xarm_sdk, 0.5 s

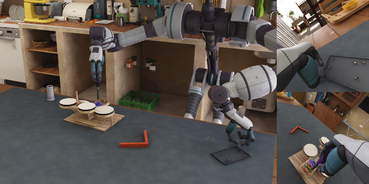R 610 -458 976, 6 4 -100, 94 34 7, 25, tips 23 35 153, 33 79 154, 10 82 153. L 661 326 786, 3 3 -100, 8 -100 -3, 0, tips 24 -45 133, 27 -72 136, 9 -54 93. Base. Camera 2017 472 1547, -84 -41 -37, -44 90 0
right.set_servo_cartesian([609.8, -457.6, 975.8, 175.8, -0.7, 109.8])
right.set_gripper_position(177)
right.move_thumb(22.8, 35.3, 152.8)
right.move_index(33.2, 79.1, 154.2)
right.move_middle(9.7, 81.7, 153.4)
left.set_servo_cartesian([661.4, 326.4, 786.2, -178.5, -2.1, 4.7])
left.set_gripper_position(0)
left.move_thumb(23.8, -44.8, 133.3)
left.move_index(26.9, -71.5, 135.7)
left.move_middle(8.8, -54.4, 93.1)
base.move(0.0, 0.0, 0.0)

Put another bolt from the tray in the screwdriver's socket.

right.set_servo_cartesian([609.7, -462.2, 967.7, 175.8, -0.7, 109.8])
right.set_gripper_position(70)
right.move_thumb(22.8, 62.2, 143.8)
right.move_index(32.1, 71.1, 151.6)
right.move_middle(8.2, 65.0, 146.3)
left.set_servo_cartesian([661.2, 326.5, 786.3, -178.6, -2.1, 4.7])
left.move_middle(8.7, -54.5, 93.2)
base.move(-0.2, 0.0, 0.0)
